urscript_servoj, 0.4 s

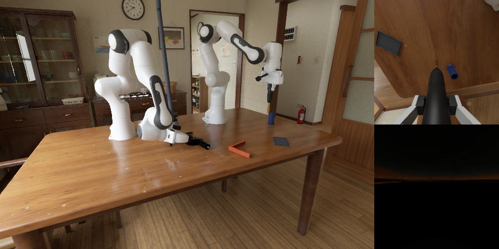R joints 17 30 9 146 102 69 3, 335 -37 809, -18 94 -28, -98 -19 -1, 0. L joints -29 -28 -7 154 -4 53 44, 361 578 1040, -1 0 -100, -97 23 1, 32. Camera 1354 -440 1218, -88 37 -30, 39 92 -3
servoj([0.2986, 0.5255, 0.1503, 2.5483, 1.7845, 1.1975, 0.0489]) # right
rq_move(255) # right
servoj([-0.5102, -0.4806, -0.1176, 2.6941, -0.0722, 0.9271, 0.7653]) # left
rq_move(153) # left

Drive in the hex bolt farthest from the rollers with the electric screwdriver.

servoj([0.3033, 0.5436, 0.1507, 2.5421, 1.7912, 1.1847, 0.0436]) # right
servoj([-0.3351, -0.4834, -0.0277, 2.7319, -0.0188, 0.8953, 0.6565]) # left
rq_move(255) # left
